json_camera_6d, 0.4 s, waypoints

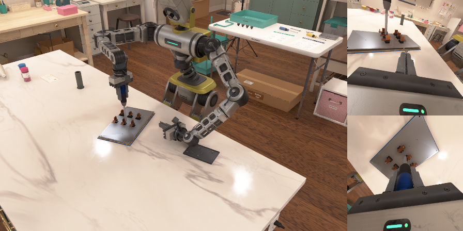R -256 -96 1508, 1 85 53, -71 38 -59, 31. L -60 48 1520, -67 -29 68, 74 -37 56, 2. Base. Camera 1683, 0 -84 -54
{"right": {"position": [-0.256, -0.096, 1.508], "rotation": [0.704, 0.372, -0.605, -0.710, 0.382, -0.591], "gripper": 0.031}, "left": {"position": [-0.060, 0.048, 1.520], "rotation": [-0.091, -0.880, -0.465, 0.735, -0.375, 0.565], "gripper": 0.002}, "base": [0.000, 0.000, 0.000]}

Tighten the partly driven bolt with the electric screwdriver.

{"right": {"position": [-0.255, -0.088, 1.512], "rotation": [0.704, 0.367, -0.608, -0.710, 0.386, -0.589], "gripper": 0.000}, "left": {"position": [-0.060, 0.048, 1.520], "rotation": [-0.091, -0.881, -0.465, 0.735, -0.375, 0.565], "gripper": 0.000}, "base": [0.000, 0.000, 0.000]}
